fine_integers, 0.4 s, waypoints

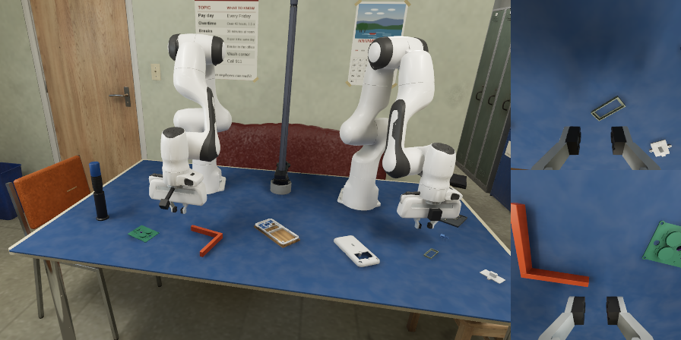R 499 -309 119, -1 0 -100, -6 -100 0, 21. L 376 538 93, 0 -1 -100, -22 98 -1, 30. Camera 1489 128 681, -92 -16 -36, -18 98 2
49929,-30926,11880,31379,-994,-82,2059,37606,53763,9293,-3401,31193,-105,2960

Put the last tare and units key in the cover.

49934,-30934,11889,31373,-991,-83,2059,32613,63681,7383,-6443,30754,27,2960
